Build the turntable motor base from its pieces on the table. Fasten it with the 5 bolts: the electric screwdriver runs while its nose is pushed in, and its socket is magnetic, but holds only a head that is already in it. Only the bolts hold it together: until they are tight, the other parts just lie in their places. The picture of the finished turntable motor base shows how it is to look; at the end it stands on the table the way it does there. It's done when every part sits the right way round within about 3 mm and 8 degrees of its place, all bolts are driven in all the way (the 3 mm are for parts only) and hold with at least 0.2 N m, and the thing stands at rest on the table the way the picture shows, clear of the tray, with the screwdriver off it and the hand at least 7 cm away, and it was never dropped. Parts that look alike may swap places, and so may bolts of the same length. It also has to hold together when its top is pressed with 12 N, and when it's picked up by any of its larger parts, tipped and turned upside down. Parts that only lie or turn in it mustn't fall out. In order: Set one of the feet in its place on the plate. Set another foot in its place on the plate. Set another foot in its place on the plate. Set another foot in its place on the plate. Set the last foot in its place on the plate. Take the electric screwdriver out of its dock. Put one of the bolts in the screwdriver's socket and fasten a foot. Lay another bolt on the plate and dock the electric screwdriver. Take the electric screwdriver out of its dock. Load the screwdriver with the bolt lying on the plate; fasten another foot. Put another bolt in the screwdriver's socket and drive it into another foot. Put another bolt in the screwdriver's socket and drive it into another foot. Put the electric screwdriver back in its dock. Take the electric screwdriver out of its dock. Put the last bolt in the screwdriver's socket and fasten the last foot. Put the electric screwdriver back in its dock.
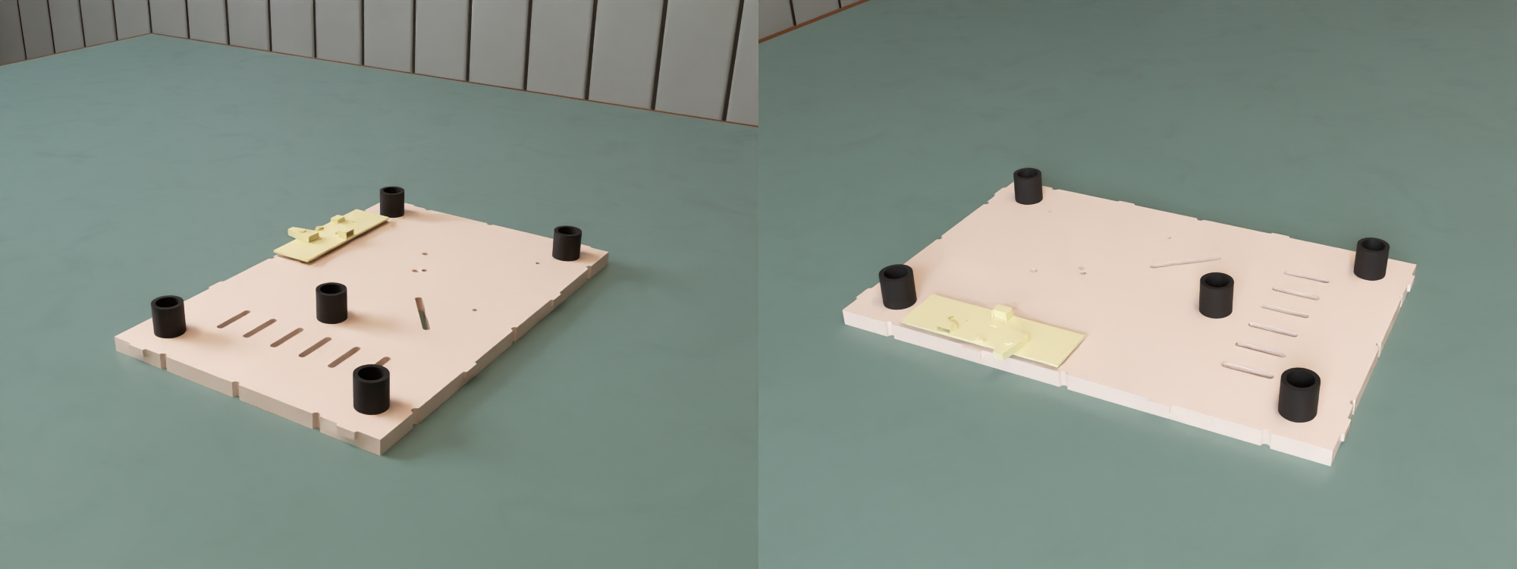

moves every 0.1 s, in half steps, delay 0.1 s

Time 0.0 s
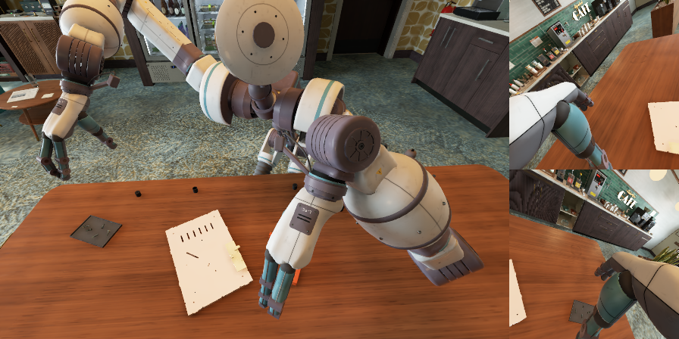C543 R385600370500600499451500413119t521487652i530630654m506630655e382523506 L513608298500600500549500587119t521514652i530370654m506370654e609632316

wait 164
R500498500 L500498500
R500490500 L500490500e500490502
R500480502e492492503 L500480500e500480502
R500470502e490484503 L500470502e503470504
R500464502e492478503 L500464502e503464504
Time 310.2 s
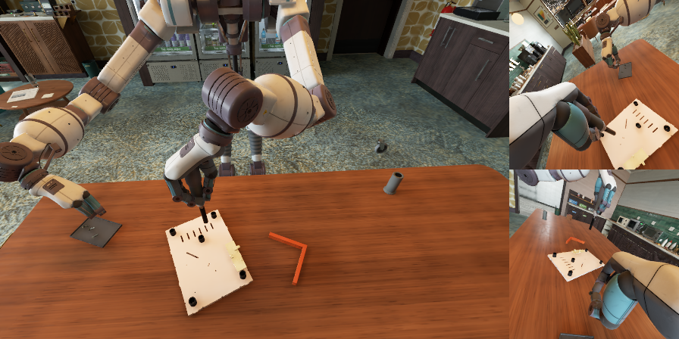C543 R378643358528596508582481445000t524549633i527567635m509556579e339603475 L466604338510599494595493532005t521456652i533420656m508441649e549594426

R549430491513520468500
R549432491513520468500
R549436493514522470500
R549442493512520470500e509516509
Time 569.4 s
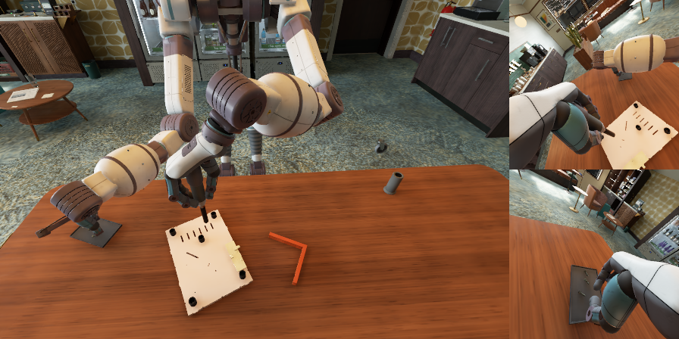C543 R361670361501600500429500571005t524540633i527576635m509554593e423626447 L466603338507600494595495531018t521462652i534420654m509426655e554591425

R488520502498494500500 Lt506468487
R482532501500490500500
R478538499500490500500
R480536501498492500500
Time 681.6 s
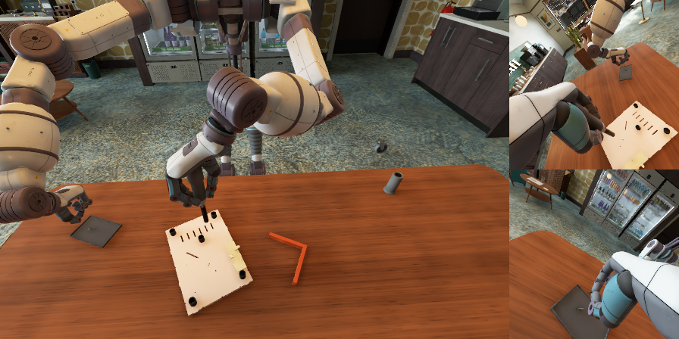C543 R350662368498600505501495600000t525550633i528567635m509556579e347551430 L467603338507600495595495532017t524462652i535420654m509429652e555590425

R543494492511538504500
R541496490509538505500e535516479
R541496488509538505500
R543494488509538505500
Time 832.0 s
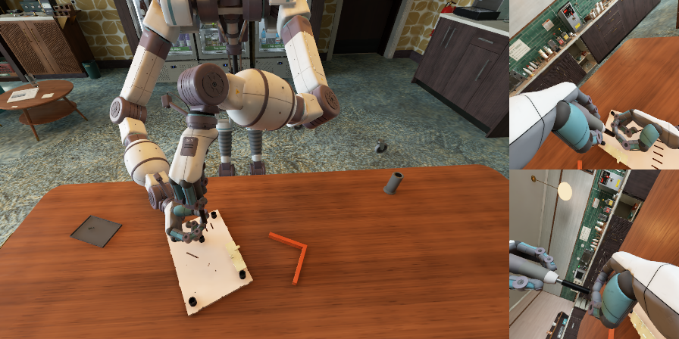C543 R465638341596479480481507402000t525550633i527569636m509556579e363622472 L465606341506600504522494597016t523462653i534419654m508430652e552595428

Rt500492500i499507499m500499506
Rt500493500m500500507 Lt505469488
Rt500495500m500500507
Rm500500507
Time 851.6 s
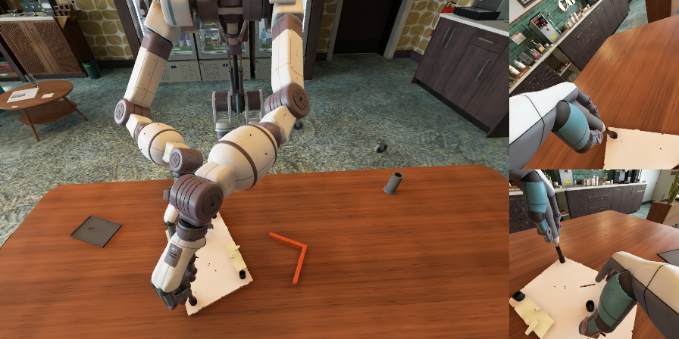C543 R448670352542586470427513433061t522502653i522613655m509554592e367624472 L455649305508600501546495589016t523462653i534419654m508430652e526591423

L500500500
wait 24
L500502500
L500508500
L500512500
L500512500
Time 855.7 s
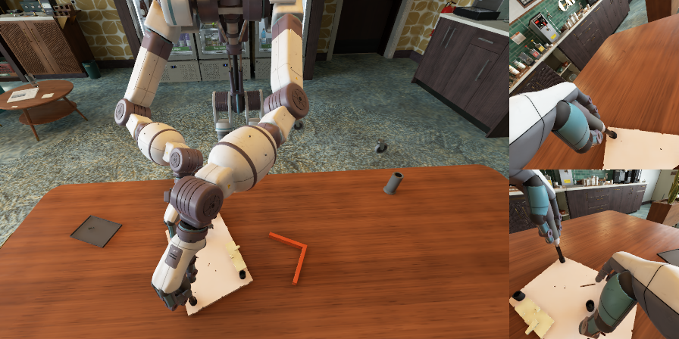C543 R448670352542586470427513433061t522502653i522613655m509554592e367624472 L455650305508600501546495589016t523462652i534419654m508430652e525591423

L500508500
hold
hold
L500508500e472526516
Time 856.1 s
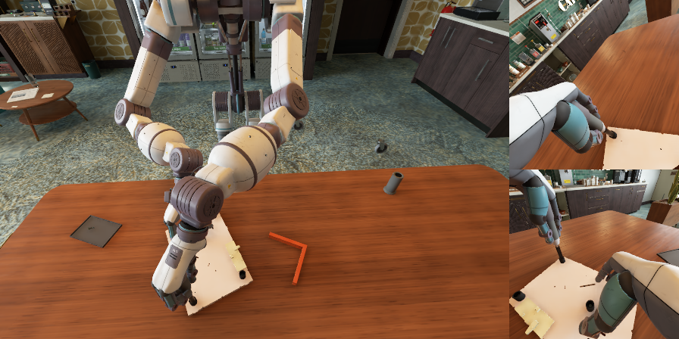C543 R448670352542586470427513433061t522502653i522613655m509554592e367624472 L455650305508600501546495589016t523462652i534419654m508430652e525591423

hold
L498514502
L500512500
L500516500
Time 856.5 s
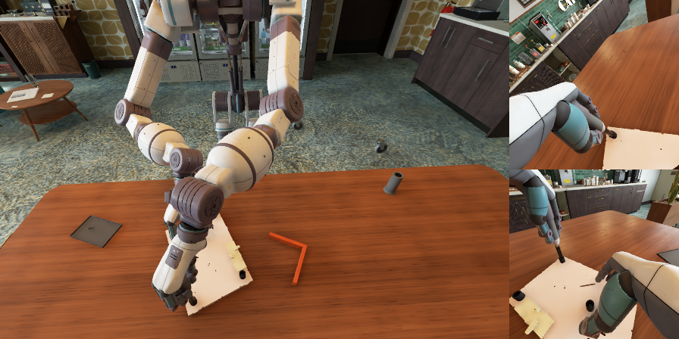C543 R448670352542586470427513433061t522502653i522613655m509554592e367624472 L455650305508600501546496589016t522462652i534419654m508430652e522594425

L500516500
L500516500
L500518500
hold
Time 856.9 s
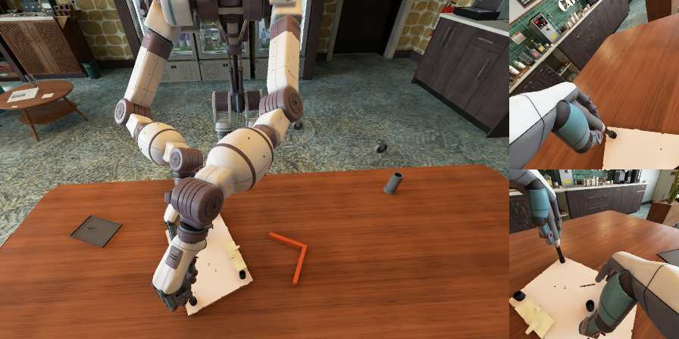C543 R448670352542586470427513433061t522502653i522613655m509554592e367624472 L455651305508600501546496589016t522462652i534419654m508430652e521594425

L500518500
L500520500
hold
hold
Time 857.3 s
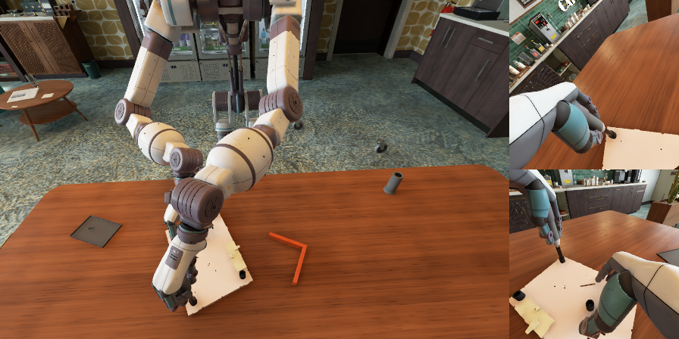C543 R448670353542586470427513433061t522502653i522613655m509554592e367624472 L455651305508600501546496589016t522462652i534420654m508431652e521594425

hold
hold
Lt506468488
hold
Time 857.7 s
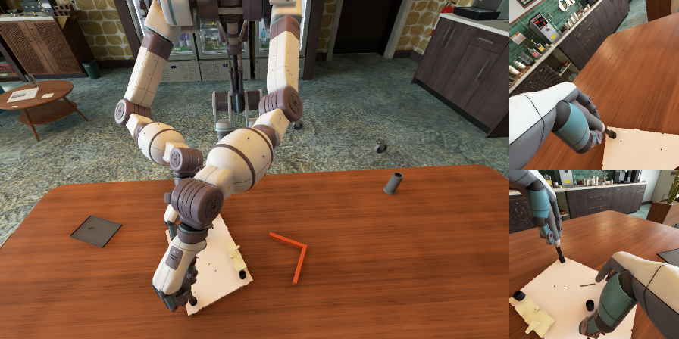C543 R448670353542586470427513433061t522502653i522613655m509554592e367624472 L455651305508600501546496589016t522462652i534420654m508431652e521594425

L502518502
Lt498468487i498520494m500504497
L498518502t494468487m500502498
Lt495468487
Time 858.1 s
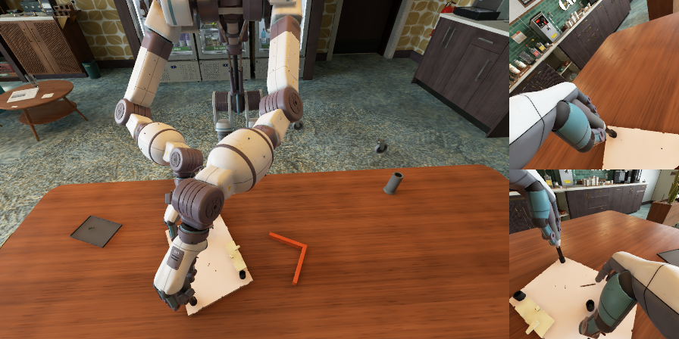C543 R448670352542586470427513433061t522502653i522613655m509554592e367624472 L456651305508600501546496589014t526461652i533418654m508434650e521594425

L500518500t500469487
hold
Lt502469488
Lt503469488
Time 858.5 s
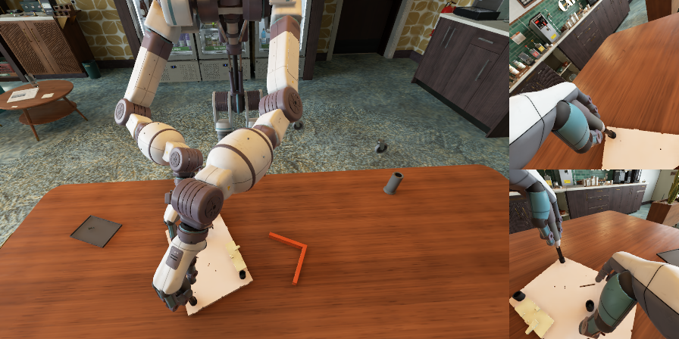C543 R448670353542586470427513433061t522502653i522613655m509554592e367624472 L455651305508600501546496589015t523461652i534419654m508433650e521594425

Le466522519
hold
L500520502
Lm500506498
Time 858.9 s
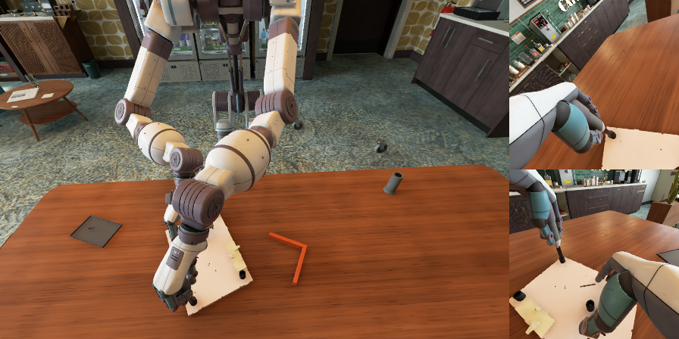C543 R448670352542586470427513433061t522502653i522613655m509554592e367624472 L455651305507600501546496589015t523461652i534419654m508433650e517596427

hold
L502520500
L502522500
hold
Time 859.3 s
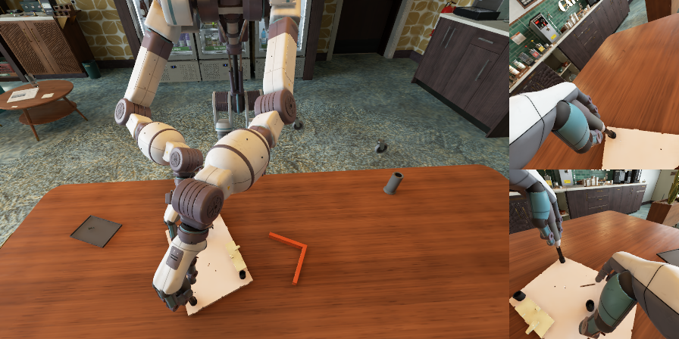C543 R448670353542586470427513433061t522502653i522613655m509554592e367624472 L455651305508600501546496589015t523461652i534419654m507433650e517596427

hold
hold
hold
hold
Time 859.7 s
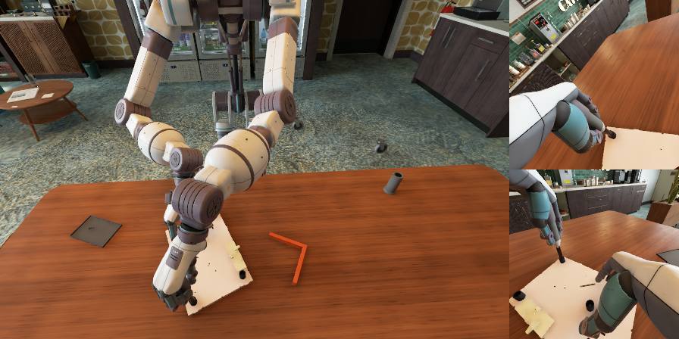C543 R448670353542586470427513433061t522502653i522613655m509554592e367624472 L455652305508600501546496589014t523461652i534419654m507433650e517596427

hold
hold
hold
hold
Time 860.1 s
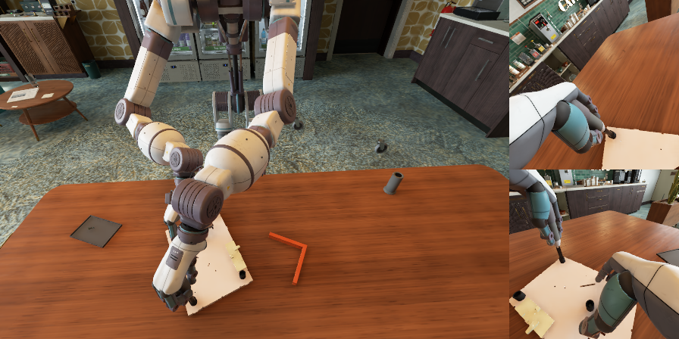C543 R448670353542586470427513433061t522502653i522613655m509554592e367624472 L455652305508600501546496589014t523461652i534419654m507433650e517596427

hold
hold
hold
hold
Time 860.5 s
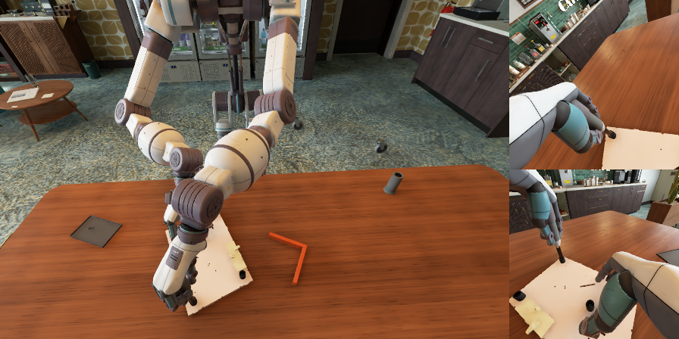C543 R448670353542586470427513433061t522502653i522613655m509554592e367624472 L455652305508600501546496589014t523461652i534419654m507433650e517596427

hold
hold
hold
hold
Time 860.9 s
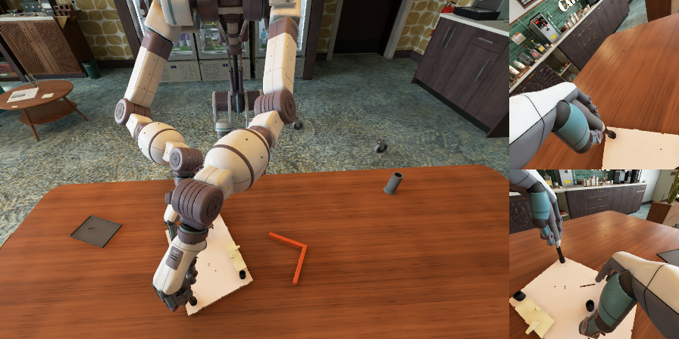C543 R448670353542586470427513433061t522502653i522613655m509554592e367624472 L455652305508600501546496589014t523461652i534419654m507433650e517596427

hold
hold
hold
hold
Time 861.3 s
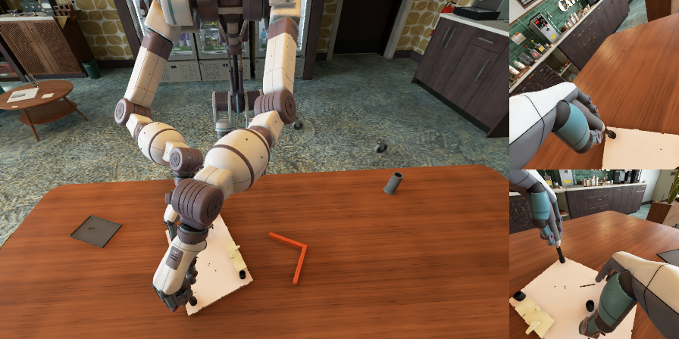C543 R448670353542586470427513433061t522502653i522613655m509554592e367624472 L455651305508600501546496589014t523461652i534419654m507433650e517596427

hold
hold
hold
hold
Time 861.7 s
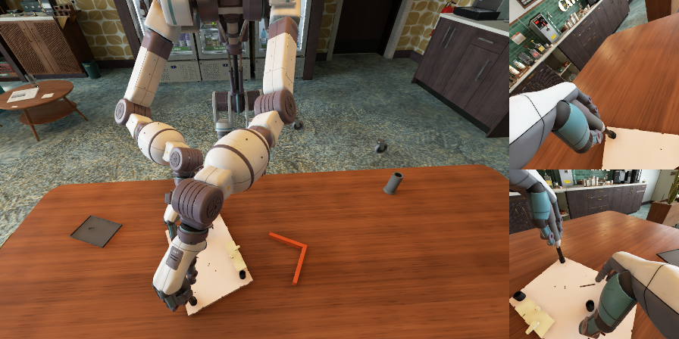C543 R448670353542586470427513433061t522502653i522613655m509554592e367624472 L455651305508600501546496589014t523461652i534419654m507433650e517596427

hold
hold
hold
hold
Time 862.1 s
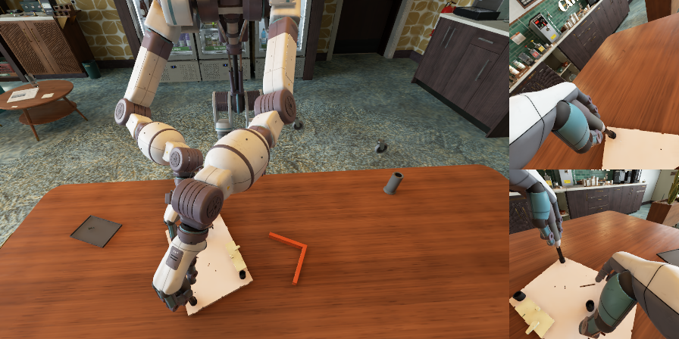C543 R448670353542586470427513433061t522502653i522613655m509554592e367624472 L455651305508600501546496589014t523461652i534419654m507433650e517596427

hold
hold
hold
hold
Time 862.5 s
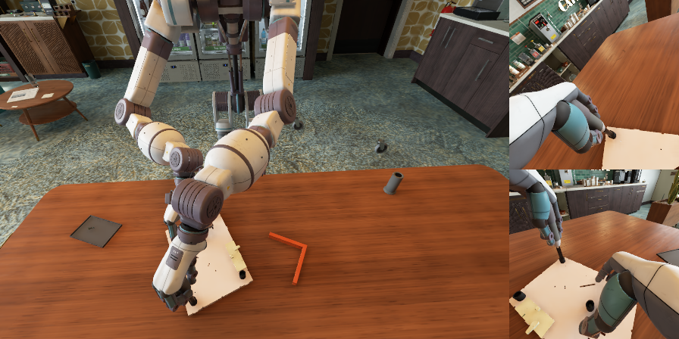C543 R448670353542586470427513433061t522502653i522613655m509554592e367624472 L455651305508600501546496589014t523461652i534419654m507433650e517596427

hold
hold
hold
hold
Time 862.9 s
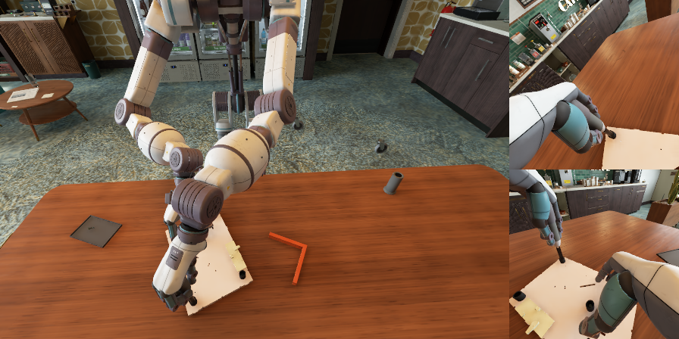C543 R448670353542586470427513433061t522502653i522613655m509554592e367624472 L455651305508600501546496589014t523461652i534419654m507433650e517596427

hold
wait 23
R500508498 L502516500
R500514498 L502512500e510500499
R500518498 L502508500
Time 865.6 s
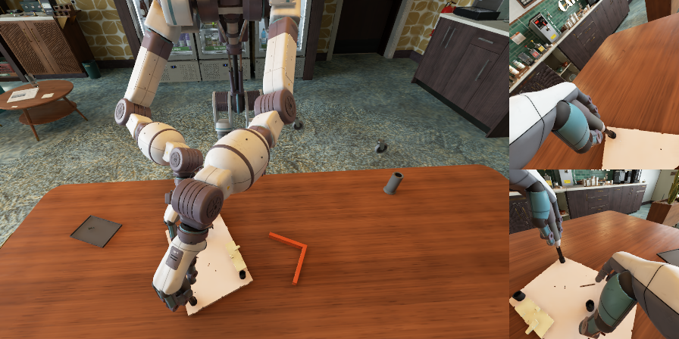C543 R448671353542586470427513433061t522502653i522613655m509554592e367624472 L455651305508600501546496589015t523461652i534419654m507433650e517596427

R500516498 L502502500e517494493
R502514498 L500502502
R502512500 L502504502e515492494
R500512500 Lm500506497
